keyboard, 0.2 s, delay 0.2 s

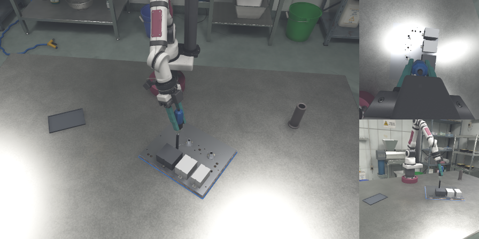R 0 788 663, 26 93 -25, -58 -5 -81, 30. Camera 965, 0 76 65, 100 0 0

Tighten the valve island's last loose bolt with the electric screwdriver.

> a1 f1 s3 x30
